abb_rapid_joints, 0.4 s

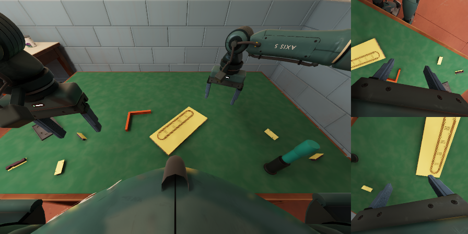R joints 108 38 -106 92 -76 85 -105, 495 -185 208, -1 0 -100, 41 91 -1, 95. L joints 99 70 -73 136 -68 105 -98, 289 251 270, 0 0 -100, -22 98 0, 78. Torso joints 352. Base. Head 0 48. Camera 108 0 518, 67 0 -74, 0 -100 0
T_ROB_R: MoveAbsJ [107.6,38.3,-106.0,92.3,-76.1,85.3,-104.7], vmax, fine, tool0;
T_ROB_R: g_MoveTo 95.0;
T_ROB_L: MoveAbsJ [99.3,70.5,-73.0,136.2,-68.5,104.9,-98.3], vmax, fine, tool0;
T_ROB_L: g_MoveTo 78.0;
Set_torso [352.0];
Set_base [0.0,0.0,0.0];
Set_head [-0.1,47.9];

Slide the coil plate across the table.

T_ROB_R: MoveAbsJ [98.5,29.1,-107.4,75.4,-79.2,79.0,-101.8], vmax, fine, tool0;
T_ROB_L: MoveAbsJ [92.1,87.8,-74.6,134.3,-77.4,102.2,-114.1], vmax, fine, tool0;
Set_head [-0.2,47.9];
